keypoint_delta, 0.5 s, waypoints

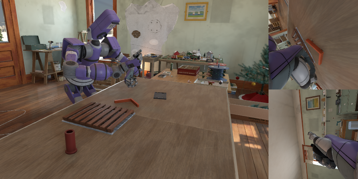R 49 124 1285, 51 -65 57, 75 1 -66, 0, tips 66 95 79, 21 34 77, 5 29 65, -11 29 62. L 18 377 1333, 66 35 -66, 75 -37 55, 0, tips 17 -41 106, 19 -53 108, 7 -45 63, -10 -43 56. Base. Camera 1237, 1 29 96, 100 -2 0

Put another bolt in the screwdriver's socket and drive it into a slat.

R517528521500498497500498497t497501500i500500496m500501498r500502499 L500499500503500503496503498t501488493i503513490m500500500r500500500 B500500500
